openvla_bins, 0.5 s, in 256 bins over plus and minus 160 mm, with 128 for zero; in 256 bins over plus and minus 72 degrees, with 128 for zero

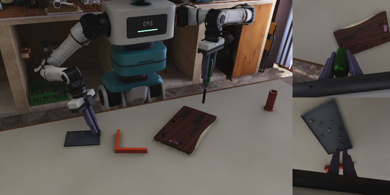R -221 138 1184, 31 88 36, 41 -46 78, 9. L 274 -100 1228, -2 85 52, -71 35 -61, 32. Base. Camera 774, 2 -85 -52

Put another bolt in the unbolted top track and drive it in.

128 131 130 128 128 128 19 128 128 128 128 128 128 1 128 128 128
